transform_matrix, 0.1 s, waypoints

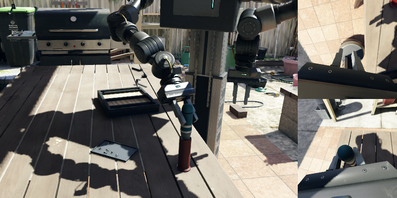R 627 177 182, 40 64 -66, 85 -53 0, 36. L 368 281 181, 0 0 -100, 25 -97 0, 28. Base. Camera 1406 453 543, -83 -44 -34, -48 88 2
right matrix: 0.349 0.849 0.397 0.627 0.561 -0.529 0.636 0.177 0.750 0.000 -0.661 0.182; gripper: 0.036
left matrix: 0.968 0.252 -0.005 0.368 0.252 -0.968 -0.001 0.281 -0.005 0.000 -1.000 0.181; gripper: 0.028
base: 0.000 0.000 0.000

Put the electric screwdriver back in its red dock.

right matrix: 0.340 0.851 0.400 0.627 0.558 -0.525 0.643 0.177 0.757 0.005 -0.653 0.181; gripper: 0.060
left matrix: 0.967 0.255 -0.004 0.368 0.255 -0.967 -0.001 0.281 -0.004 0.000 -1.000 0.181
base: 0.000 0.000 0.001
